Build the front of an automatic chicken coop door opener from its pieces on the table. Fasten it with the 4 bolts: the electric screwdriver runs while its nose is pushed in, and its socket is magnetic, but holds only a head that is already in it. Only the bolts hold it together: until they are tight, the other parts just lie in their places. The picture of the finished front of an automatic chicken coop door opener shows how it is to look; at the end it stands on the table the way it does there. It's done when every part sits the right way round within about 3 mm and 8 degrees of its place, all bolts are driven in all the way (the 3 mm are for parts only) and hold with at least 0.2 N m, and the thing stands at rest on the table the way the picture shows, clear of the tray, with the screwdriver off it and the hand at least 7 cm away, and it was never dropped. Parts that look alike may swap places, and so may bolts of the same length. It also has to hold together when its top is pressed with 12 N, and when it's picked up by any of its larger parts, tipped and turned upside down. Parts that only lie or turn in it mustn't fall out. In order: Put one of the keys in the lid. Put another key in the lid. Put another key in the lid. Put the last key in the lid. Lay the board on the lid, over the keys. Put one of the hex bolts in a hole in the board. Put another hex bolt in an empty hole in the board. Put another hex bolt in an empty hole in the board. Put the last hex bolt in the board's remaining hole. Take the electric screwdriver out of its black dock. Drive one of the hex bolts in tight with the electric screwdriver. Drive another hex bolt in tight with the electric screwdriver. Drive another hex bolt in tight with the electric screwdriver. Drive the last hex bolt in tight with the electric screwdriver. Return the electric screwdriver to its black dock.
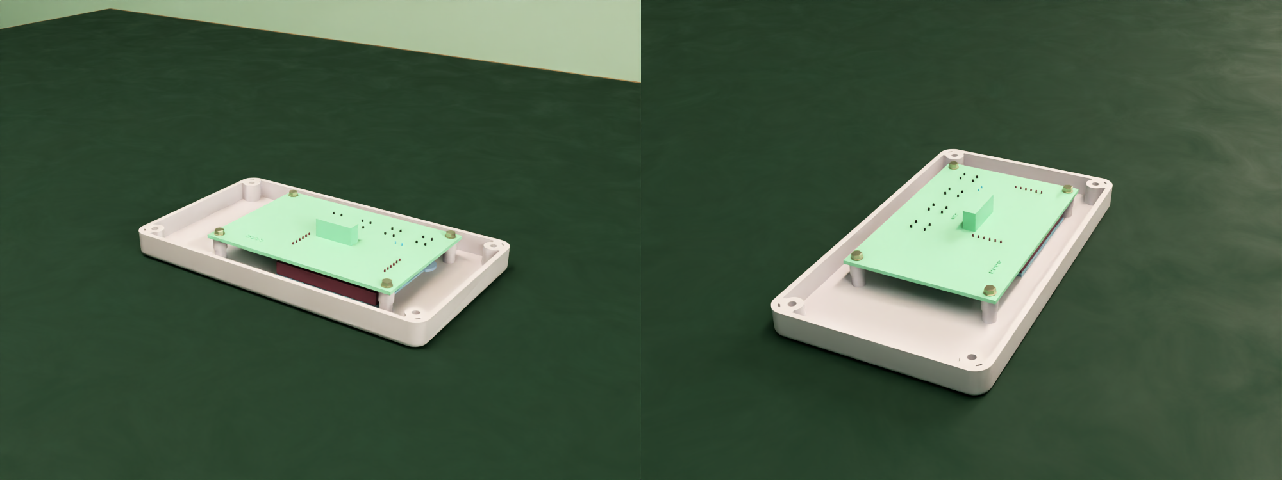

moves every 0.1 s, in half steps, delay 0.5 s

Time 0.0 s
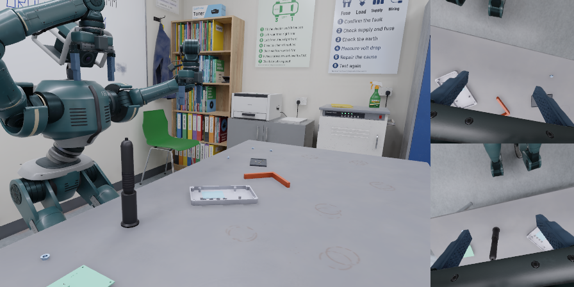C513 R411504469500600500547500588110e363484423 L476526543500600499548501588110e464504609

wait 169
B503502500
B512506500
B525512500
B537519500
B546524500
B552526501
B556528501
B556528500
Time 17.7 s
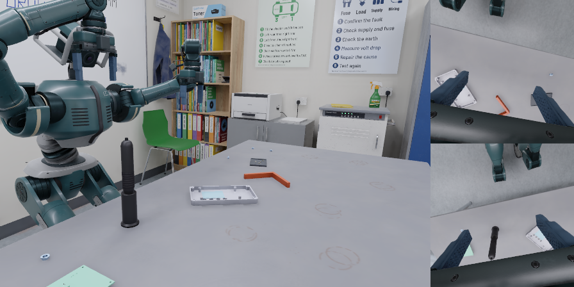C513 R414504469500600500547500588110e365484423 L479525543500600499548501588110e466504609

B552527500
B547524500
B539519500
B528514500
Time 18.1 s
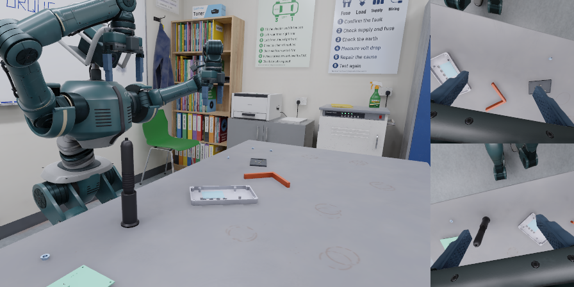C513 R437504468500600500547500588110e386484422 L502525543500600499548501588110e486504608

B515508500
hold
hold
hold
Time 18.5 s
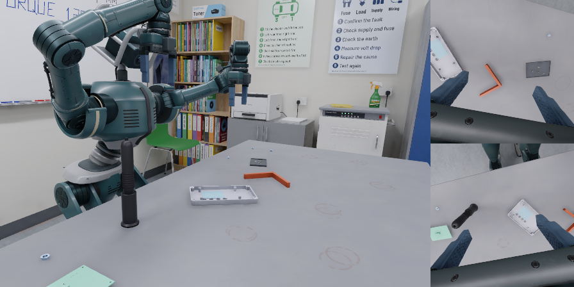C513 R462504468500600500547500588110e411484422 L526526542500600499548501588110e511504608

hold
hold
hold
hold
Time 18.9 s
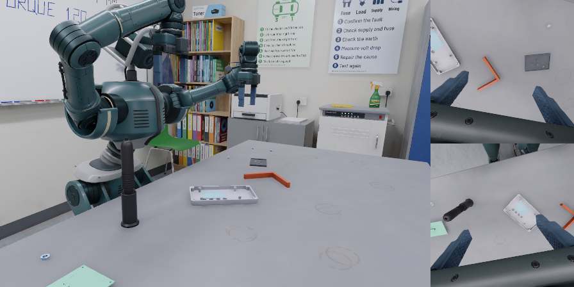C513 R468504468500600500547500588110e420484421 L533526542500600499548501588110e520504607

hold
hold
hold
hold
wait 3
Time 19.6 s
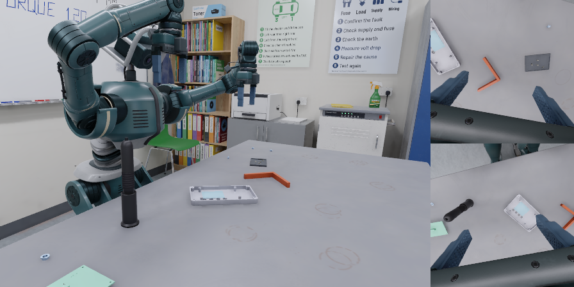C513 R468504467500600500547500588110e420484421 L532526542500600499548501588110e520504607

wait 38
R501504494500504500460 L500504504500494500460
R502512478500514500460e479498492 L496516516500482500460e490498523
R502524456500526500460e457496488 L493534531500464500460e477496546
R503534432500540500460e439496484 L487552551500444500460e467506567
R505546414500550500460e436504481 L485566565500430500460
R506552406500556500460 L485574571500424500460
R506552404500556500460 L483576571500422500460
R508550404500556500465 L479576570500420500468
R506550406498558500500e470530479 L479576570500420500500
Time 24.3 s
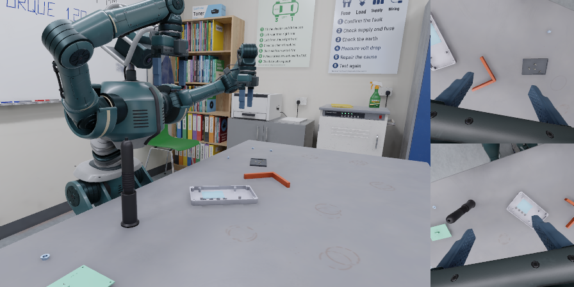C513 R468507463500600500555500583092e415484420 L532529545500600499536501593090e518504612

R499552411498558500500 L481576570500420502500
R490552417498556500500 L483578571500420502500
R482552422500556500500 L483576571500420500500
R473550429500556500500 L483574571500422500500
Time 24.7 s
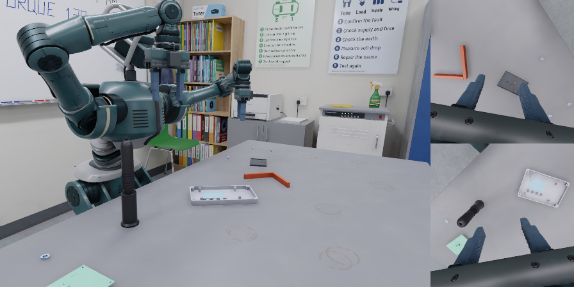C513 R469517444500600501583500556056e405488415 L528544559501600499482501598054e510512628

R465552434498556500500 L483574573500422500500
R458554439498556500500e447536491 L483568567502426500500
R450558443500556500500 L487562553502438500500
R443558448500556500500 L490554535500456500500e456522516
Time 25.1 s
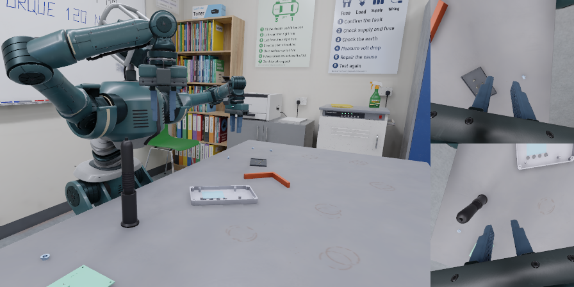C513 R469528424500600501599500516030e398495410 L525561574501600499430501572031e499524642

R434560453498556500500 L496552522500478500500
R428558456498556500500 L499546512
R423560462500558500500 L502536504
R419562464500556502500e430566515 L500524500
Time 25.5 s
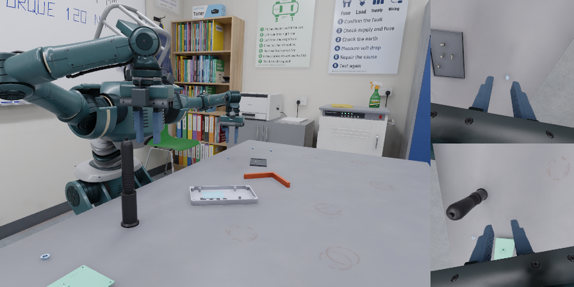C513 R462540410500600501597500475030e389503407 L521576588501600500403501522031e482533652

R417564465500556502500 L500512498e500502500
R419562466500556500500e435570529
R419564464500556500500e438562534 Le498506500
R423558464500554500500
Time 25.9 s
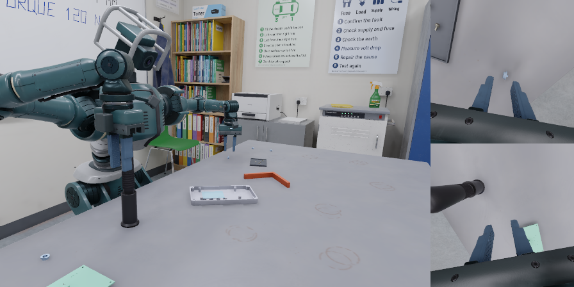C513 R448552400500600500578500438030e375517407 L520588594501600500400501502031e475535654

R429552471500548502500e452538535
R446536478500536502500
R461526486500526502500
R477518490498516500500
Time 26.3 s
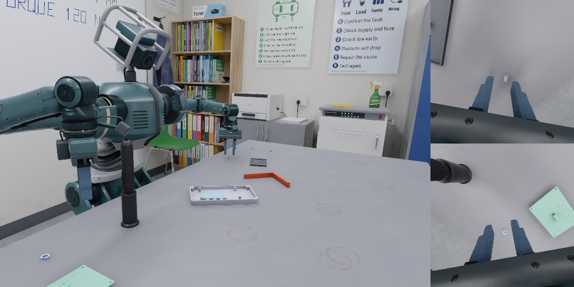C513 R431566392500600501546501411030e361532411 L521591594501600500400501502031e475535654

hold
hold
hold
hold
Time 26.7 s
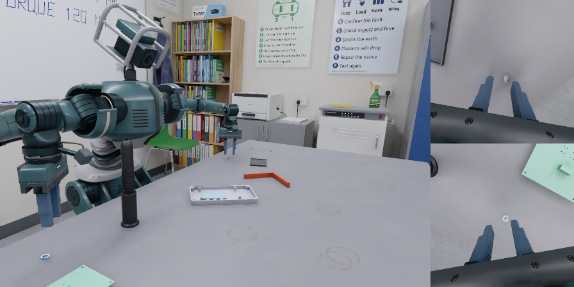C513 R416577386500600501512501401030e350540419 L521591594501600500400501503031e475535654

hold
hold
hold
hold
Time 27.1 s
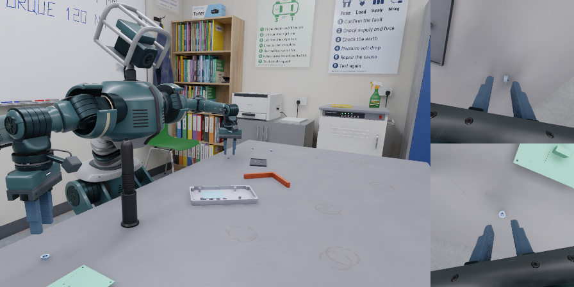C513 R413579385500600500505500400030e349542421 L521591594501600500400501503031e475535654

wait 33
L500506500500498500500
L498514498
L500516498500498500500
L506510497
L510506499
L510502501
L510500501
L510498499
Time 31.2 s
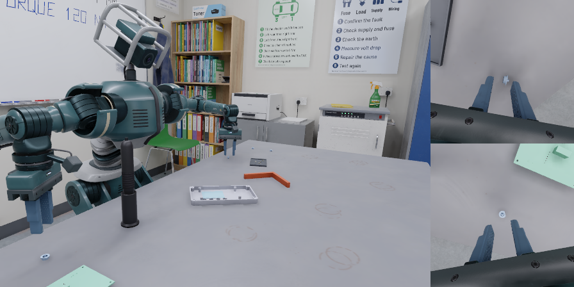C513 R413579385500600500505500400030e349542421 L520592594501600500400501502031e475535654

L510498499
L508498501
hold
L498500500
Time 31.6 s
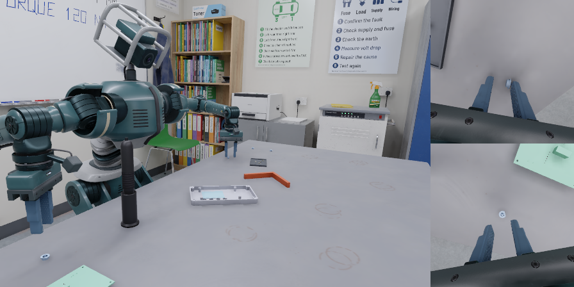C513 R413579385500600500505500400030e349542421 L522594593501600500400501501031e477534654

L490500499
L486500501
L490500501
L494500499
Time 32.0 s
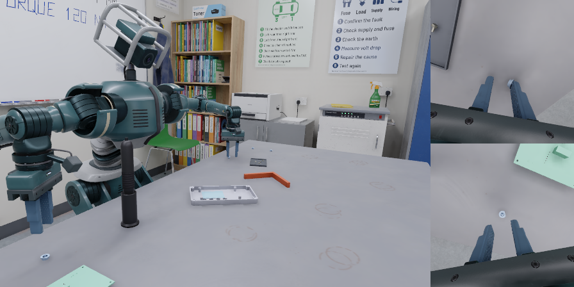C513 R413579385500600500505500400030e349542421 L524593593501600500400501501031e478534653

hold
L500500500
hold
hold
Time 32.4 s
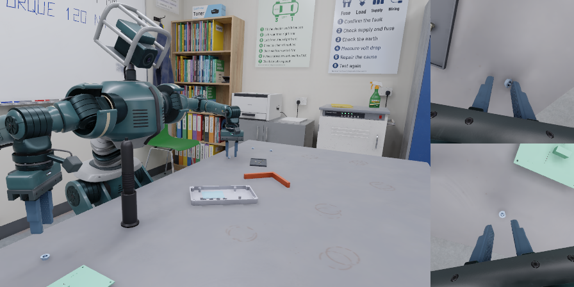C513 R413579385500600500505500400030e349542421 L522593593501600500400501501031e477534654

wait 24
L500500502
L499500506500502500500
L499502508500504500500
L501504506500504500500
L502506502500504500500
L500508502
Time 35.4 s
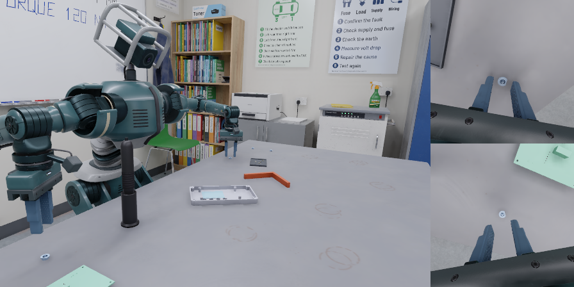C513 R413579385500600500505500400030e349542421 L522593593501600500400501501031e477534654

L500508500
L500508500
L500506500
L498504500
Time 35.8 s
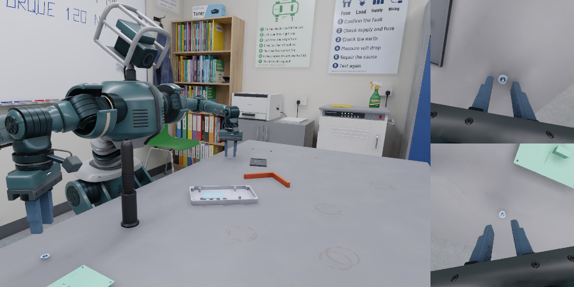C513 R413579385500600500505500400030e349542421 L522594594501600500400501503031e476535654

L500504500
L500504500
hold
L500502500
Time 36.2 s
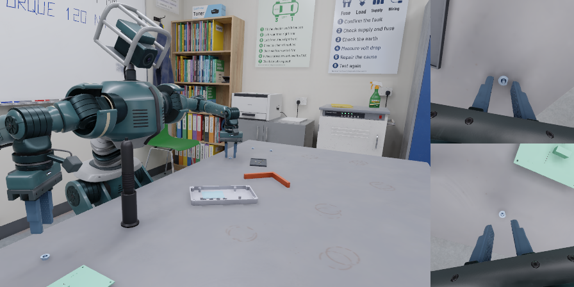C513 R413579385500600500505500400030e349542421 L522595595501600500400501504031e476534654

L500504500
L500500500
hold
hold
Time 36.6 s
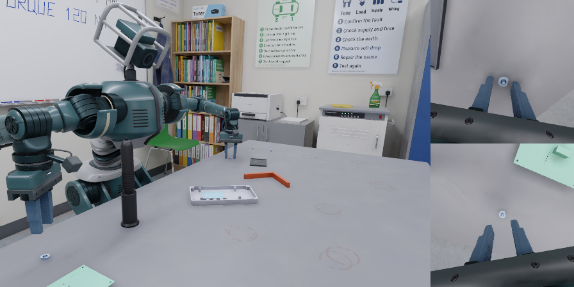C513 R413579385500600500505500400030e349542421 L522596595501600500400501504031e476534654

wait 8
L500498498
L500496496
L500496498
hold
hold
hold
hold
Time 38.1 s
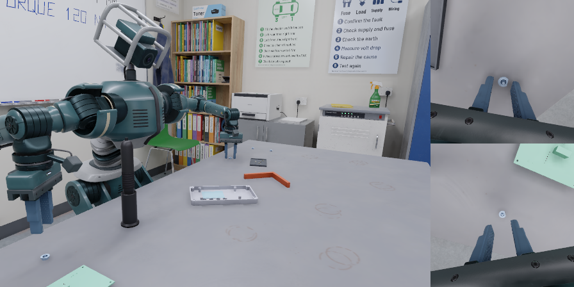C513 R413579385500600500505500400030e349542421 L522596594501600500400501504031e476534654

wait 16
L500498498
hold
hold
hold
hold
hold
hold
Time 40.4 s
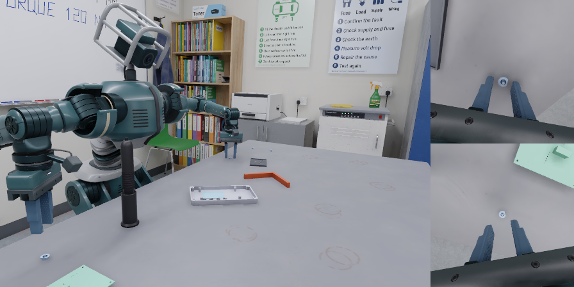C513 R413579385500600500505500400030e349542421 L522596594501600500400501504031e476534654

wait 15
L500498500500500500469
hold
L500500500
hold
hold
hold
hold
hold
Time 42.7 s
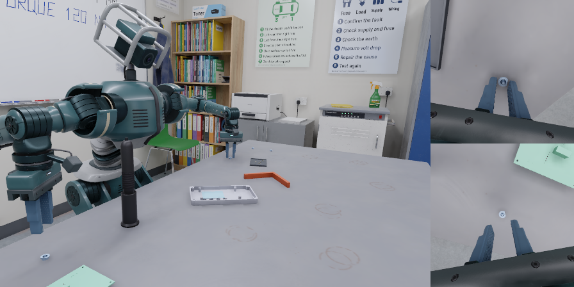C513 R413579385500600500505500400030e349542421 L522595594501600500400501504016e476534654

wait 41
L500498500
L500482500
L500462498
L499448492
L496444483500502500500
L492456459500512500500
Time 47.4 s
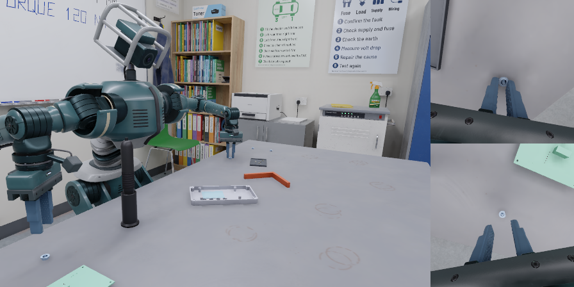C513 R413579385500600500505500400030e349542421 L522595594501600500400501504015e476534654

L489474431500524500500
L485488410500532500500
L482496400500534500500
L481500395500532500500
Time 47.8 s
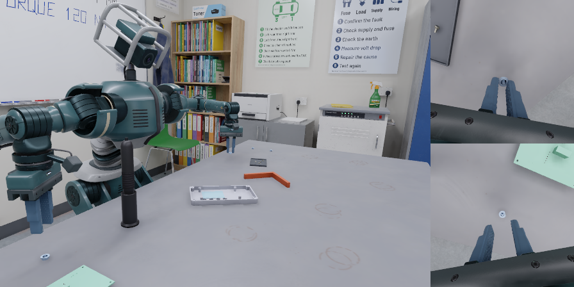C513 R413579385500600500505500400030e349542421 L522587593501600500400501504015e476534654

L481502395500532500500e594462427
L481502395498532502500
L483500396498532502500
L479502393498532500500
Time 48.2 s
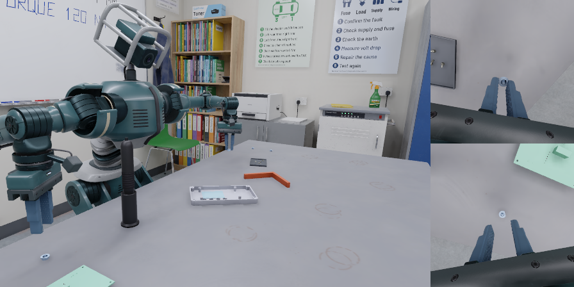C513 R413579385500600500505500400030e349542421 L519582578501600500403501522015e488530649

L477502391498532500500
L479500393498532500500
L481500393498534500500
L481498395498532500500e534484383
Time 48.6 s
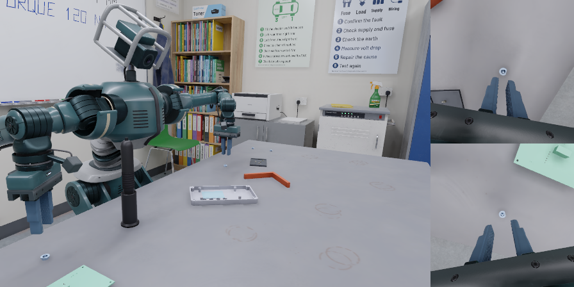C513 R413579385500600500505500400030e349543421 L514582556501600500411501545015e508522634

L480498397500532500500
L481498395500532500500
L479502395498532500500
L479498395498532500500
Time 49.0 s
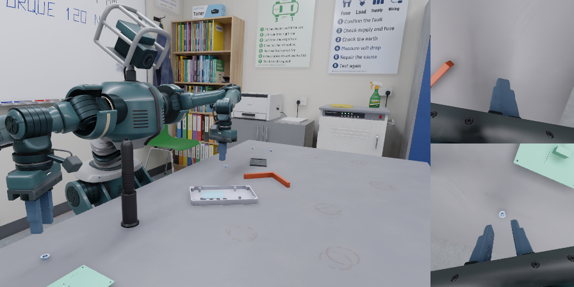C513 R413579385500600500505500400030e349543421 L509582533501600500424501565000e522517610

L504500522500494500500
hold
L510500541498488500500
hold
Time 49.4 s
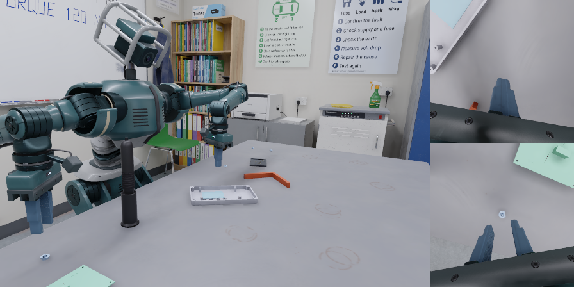C513 R413579385500600500505500400030e348541421 L504582511500600500441500581000e528515584

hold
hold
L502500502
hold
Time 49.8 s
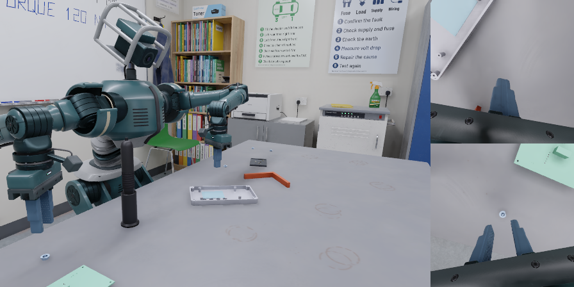C513 R413578385500600500506500400030e349541421 L504582511500600499442501581000e528516581

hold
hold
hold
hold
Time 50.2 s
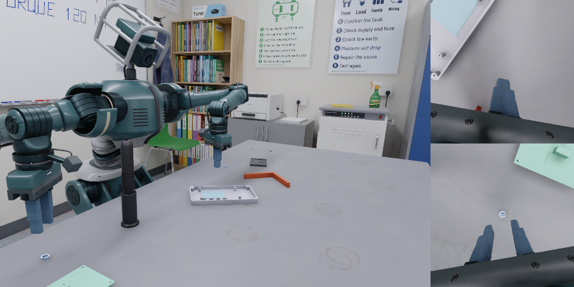C513 R413579385500600500505500400030e348541421 L504582511501600500441500581000e528516581

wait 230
L500500500500500500530
L503498512
L505498529500498500500
L511498551500494500500
L517498572500492500500e490496581
L521498589500492500500
R500500500 L522498595500492500500
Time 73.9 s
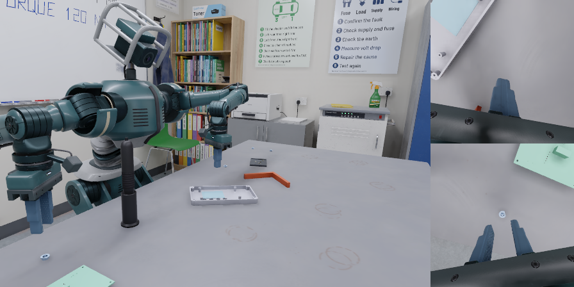C513 R413579385500600500505500400030e348541421 L504582511501600500441500581002e528516581

L522500597500492500500
L521500593500492500500
L520500595500492500500
L521500593502492500500
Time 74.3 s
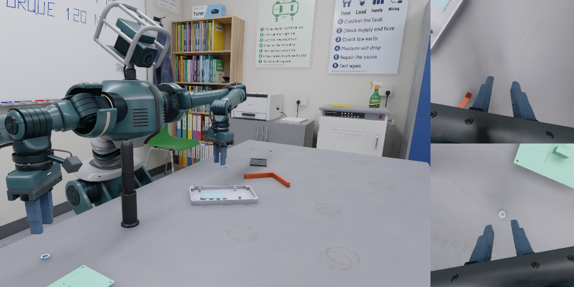C513 R413579385500600500505500400030e348541421 L507582523501600499438501579030e527516593

L517506574502494500500
L513514552502494500500
L507526531
L501536514
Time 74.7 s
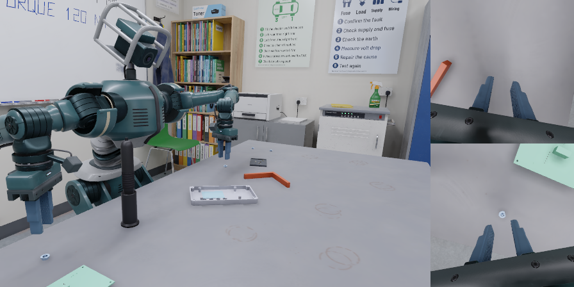C513 R413579385500600500505500400030e348541421 L512581544501600499434501575030e520518616

L497538506
L498530502e500500500
Re500500500 L500518500
Le500498500
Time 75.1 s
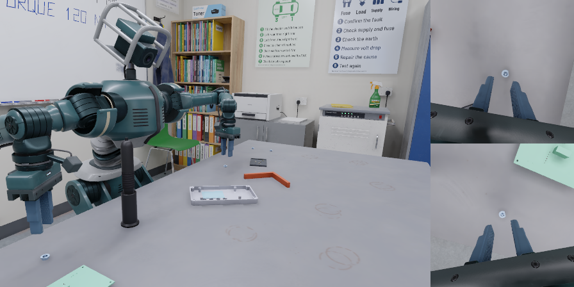C513 R413579385500600500505500400030e348541421 L515583558501600499430501572030e509523632

Re498494502
Le500506502
hold
hold
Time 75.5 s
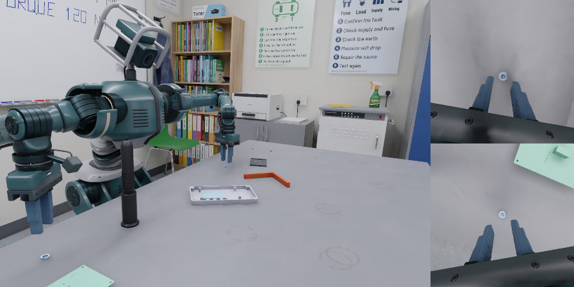C513 R413579385500600500505500400030e349542421 L515591559501600500430501572030e508525633

hold
hold
hold
hold
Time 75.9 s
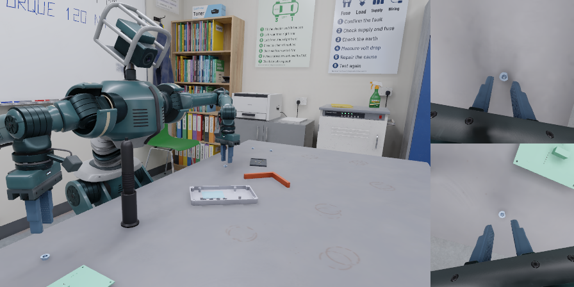C513 R413579385500600500505500400030e349542421 L515591559501600500430501571030e509523633

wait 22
L500502500500490500500
L498510500500458500500
L498516500500438500500
L498518502500452500500
L500514502500476500500
L500510502
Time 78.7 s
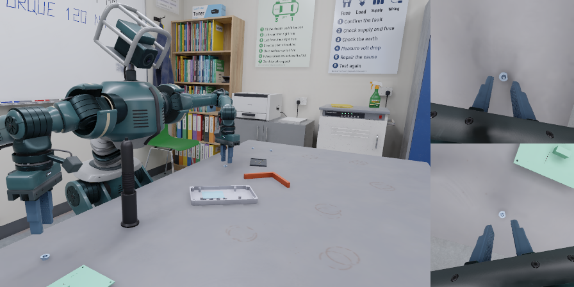C513 R413579385500600500505500400030e349542421 L515591559501600500430501571030e509524633

L500508500
hold
hold
hold
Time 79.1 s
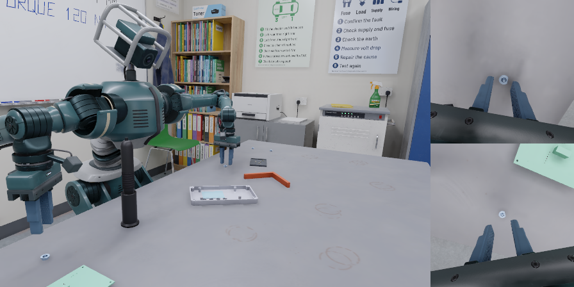C513 R413579385500600500505500400030e349542421 L515594559501600500411501545030e509525633

hold
hold
hold
hold
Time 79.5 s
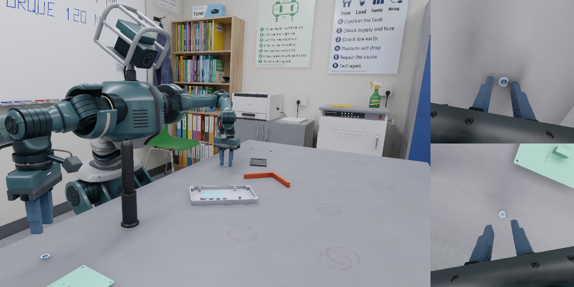C513 R413579385500600500505500400030e349542421 L515595559501600500409501542030e509526633

hold
hold
hold
hold
hold
hold
hold
hold
hold
hold
hold
hold
hold
hold
hold
L500502500
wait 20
L500500500500500500470
hold
hold
hold
hold
hold
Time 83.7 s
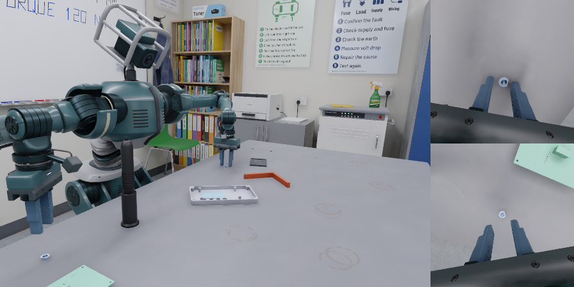C513 R413579385500600500505500400030e349542421 L515595559501600500409501542030e509526633

hold
hold
hold
hold
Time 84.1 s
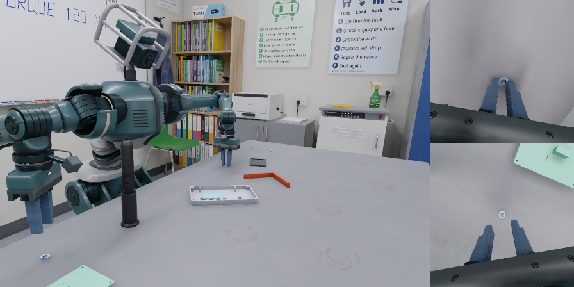C513 R413579385500600500505500400030e349542421 L515595559501600500409501542015e509526633

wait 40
L500492500
L500474500
L498456496
L497446492
L493448473500506500500
L485464446500518500500e539470450
L482480422500526500500
L482490404500530500500
L482498398500532500500e556476389
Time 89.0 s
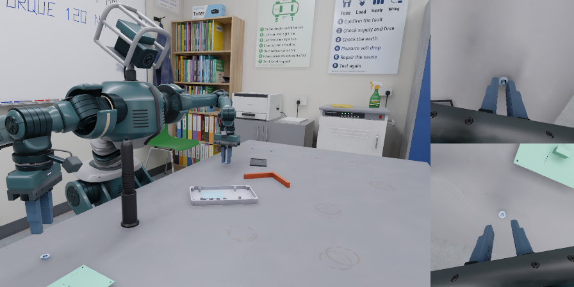C513 R413579385500600500505500400030e349542421 L515590559501600500409501542015e508525633

L481502393498532500500
L483500396498532500500
L481498395498532502500
L481498393498532500500e518490385
